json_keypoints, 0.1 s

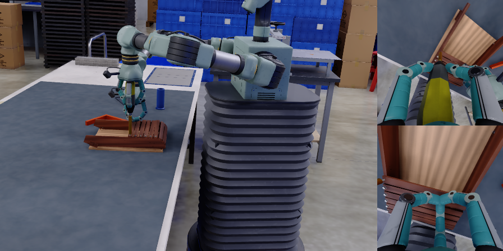R 527 5 71, 1 10 -99, -34 -94 -10, 0, tips 0 -6 132, 5 2 132, -6 4 132. L 536 137 192, 0 -2 -100, 82 -57 1, 27, tips 0 20 145, 19 -12 145, -18 -11 144. Base. Camera 491 1696 652, -11 -94 -33, -99 10 5
{"right": {"points": [525.8, -7.6, 190.9, 530.4, 13.9, 72.5, 523.6, -4.9, 70.5], "thumb": [0.0, -6.0, 131.7], "index": [5.5, 2.4, 131.6], "middle": [-6.1, 3.9, 132.1]}, "left": {"points": [536.5, 139.0, 312.1, 555.7, 123.5, 192.3, 517.2, 150.2, 191.8], "thumb": [0.0, 20.4, 144.6], "index": [19.3, -12.0, 145.1], "middle": [-17.7, -11.4, 144.2]}, "base": [0.0, 0.0, 0.000]}

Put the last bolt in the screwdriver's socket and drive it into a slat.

{"right": {"points": [525.6, -7.5, 191.0, 530.2, 13.9, 72.6, 523.4, -4.8, 70.6], "thumb": [0.0, 0.9, 126.6], "index": [-4.3, -2.6, 124.3], "middle": [3.9, -2.3, 124.0]}, "left": {"points": [536.4, 139.1, 311.5, 549.6, 128.1, 191.7, 523.4, 146.2, 191.4], "thumb": [2.0, 1.3, 134.6], "index": [-15.6, 8.0, 117.1], "middle": [9.3, -1.4, 128.3]}, "base": [0.1, 0.2, 0.000]}
